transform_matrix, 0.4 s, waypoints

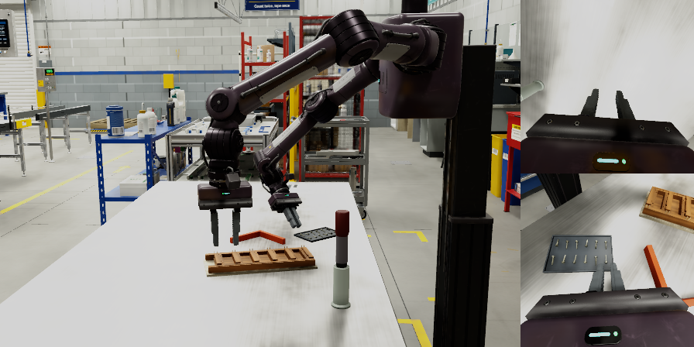R 386 -264 798, -42 60 -68, 75 65 11, 11. L 521 483 976, 0 0 -100, 97 26 0, 31. Base. Camera 348 1609 1336, 8 -98 -19, -100 -8 -1
right matrix: -0.511 0.750 -0.420 0.386 0.464 0.652 0.600 -0.264 0.724 0.112 -0.681 0.798; gripper: 0.011
left matrix: -0.261 0.965 -0.001 0.521 0.965 0.261 0.001 0.483 0.001 -0.001 -1.000 0.976; gripper: 0.031
base: 0.000 0.000 0.000

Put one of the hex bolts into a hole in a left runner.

right matrix: -0.478 0.765 -0.432 0.368 0.492 0.640 0.590 -0.243 0.728 0.069 -0.682 0.779
left matrix: -0.261 0.965 -0.001 0.520 0.965 0.261 0.001 0.483 0.002 -0.001 -1.000 0.976
